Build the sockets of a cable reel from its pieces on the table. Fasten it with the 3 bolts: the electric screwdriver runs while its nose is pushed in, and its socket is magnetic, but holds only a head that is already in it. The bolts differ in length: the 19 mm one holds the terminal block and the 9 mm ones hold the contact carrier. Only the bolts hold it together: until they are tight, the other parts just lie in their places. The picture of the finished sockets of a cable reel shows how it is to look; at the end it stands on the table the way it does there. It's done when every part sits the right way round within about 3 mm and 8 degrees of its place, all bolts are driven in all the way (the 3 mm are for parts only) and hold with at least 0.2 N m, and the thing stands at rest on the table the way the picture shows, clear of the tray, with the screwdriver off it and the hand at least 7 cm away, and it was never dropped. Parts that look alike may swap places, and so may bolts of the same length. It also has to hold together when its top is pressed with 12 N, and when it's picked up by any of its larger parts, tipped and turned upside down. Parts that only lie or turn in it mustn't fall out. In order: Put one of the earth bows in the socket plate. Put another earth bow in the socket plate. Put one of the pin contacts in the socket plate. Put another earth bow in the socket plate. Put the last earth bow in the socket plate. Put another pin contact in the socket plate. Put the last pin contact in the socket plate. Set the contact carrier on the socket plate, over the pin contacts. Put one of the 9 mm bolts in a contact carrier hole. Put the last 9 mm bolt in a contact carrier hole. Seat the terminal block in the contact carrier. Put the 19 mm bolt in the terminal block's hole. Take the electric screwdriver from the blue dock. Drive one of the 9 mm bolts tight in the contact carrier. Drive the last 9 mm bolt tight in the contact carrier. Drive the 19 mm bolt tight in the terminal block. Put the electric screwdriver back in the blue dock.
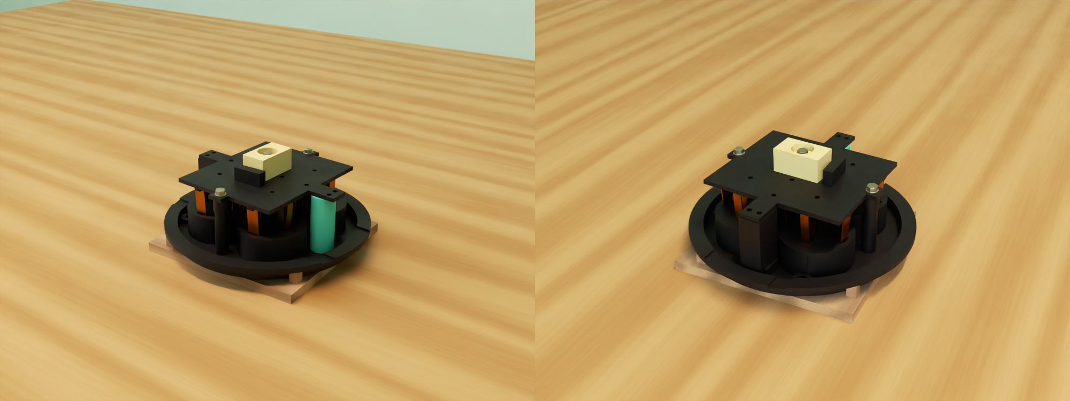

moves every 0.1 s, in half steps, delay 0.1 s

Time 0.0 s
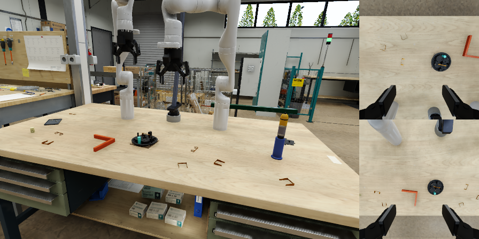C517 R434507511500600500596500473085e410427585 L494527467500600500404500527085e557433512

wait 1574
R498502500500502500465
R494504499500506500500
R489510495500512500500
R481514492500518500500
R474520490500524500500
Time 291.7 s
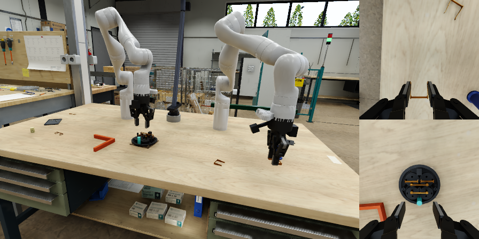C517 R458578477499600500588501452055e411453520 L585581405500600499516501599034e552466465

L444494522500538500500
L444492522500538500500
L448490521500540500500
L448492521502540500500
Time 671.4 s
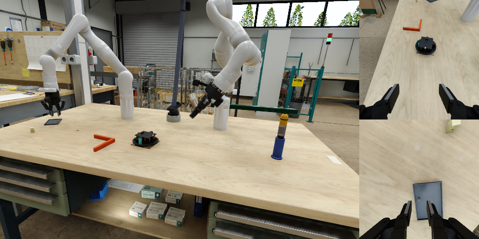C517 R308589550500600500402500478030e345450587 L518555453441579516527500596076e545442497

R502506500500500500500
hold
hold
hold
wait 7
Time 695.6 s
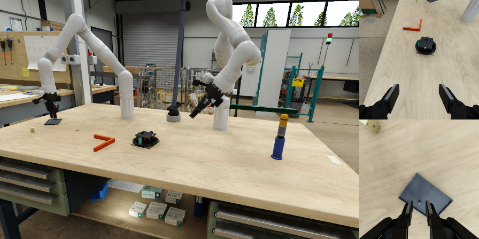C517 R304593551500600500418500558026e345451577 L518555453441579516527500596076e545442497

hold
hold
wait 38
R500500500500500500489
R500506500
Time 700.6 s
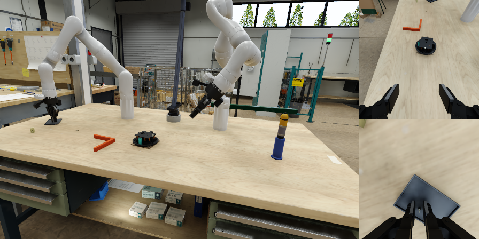C517 R304599551501600500420500560015e341455575 L518555453441579516527500596076e545442497

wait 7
R499500498
hold
hold
hold
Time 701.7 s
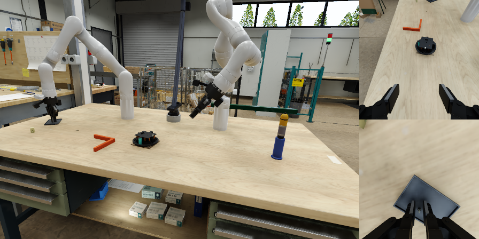C517 R303599551500600500420500560015e341455575 L518555453441579516527500596076e545442497

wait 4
R500498500
R500498500500500500485
hold
hold
hold
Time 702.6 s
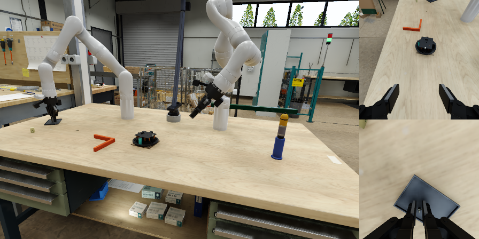C517 R303599551500600500420500560007e341455575 L518555453441579516527500596076e545442497

hold
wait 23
R500492500
R500478500
R501458496500498502500
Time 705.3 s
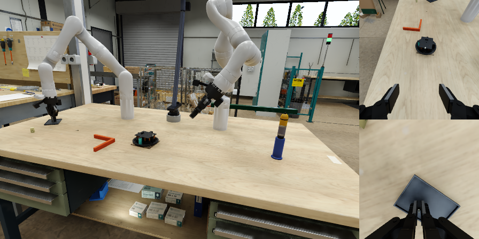C517 R304599551501600500420500560006e342454575 L518555453441579516527500596076e545442497

R512446493498494501500
R537452482495482503500
R562468473491470504500
R576484465488464505500
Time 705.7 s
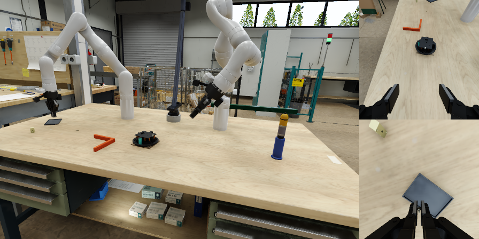C517 R307589549499600498416500555006e349448578 L518555453441579516527500596076e545442497

R576488465488464507500
R579492463486464505500
R576492465487464503500
R576492465487464501500
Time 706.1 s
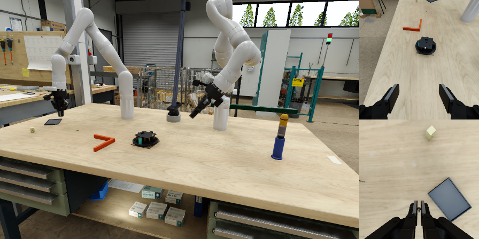C517 R323586542496599490405499531006e357442582 L518555453441579516527500596076e545442497

R576492465487464501500
R576490465485464501500
R576490467486464499500
R576492465486462499500
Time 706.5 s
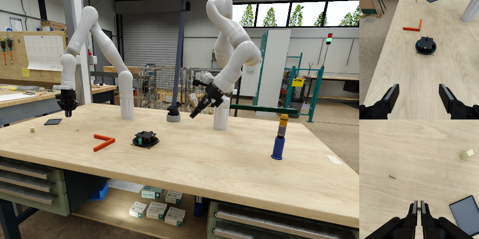C517 R339584534498598480400499505006e362439586 L518555453441579516527500596076e545442497

R577494463486462497500
R579496463487464495500
R581494462487464495500
R581494462485464494500
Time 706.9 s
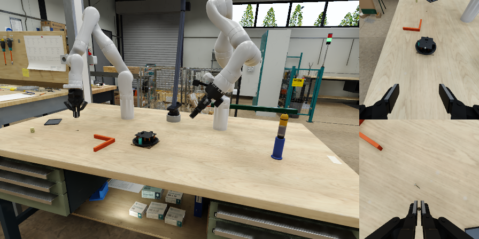C517 R355583527506596472402500478006e361440590 L518555453441579516527500596076e545442497

R581496464487464493500
R578496465487464493500
R579496463487462493500
R579496463488464491500
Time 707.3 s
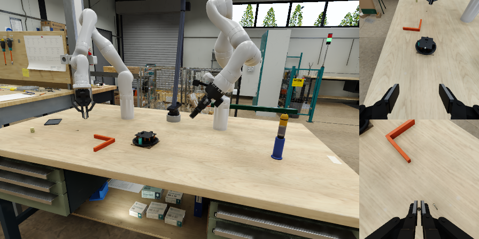C517 R372582519518593466411500454006e355443591 L518555453441579516527500596076e545442497

R580494465490464491500
R580492467490464491500
R580490467490462489500
R578492465491464488500
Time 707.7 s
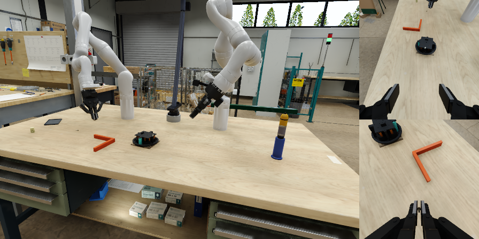C517 R388580512531589466427500432006e347449586 L518555453441579516527500596076e545442497

R581494464493464488500
R578494465493464488500
R577492469493462488500
R577492469493464488500
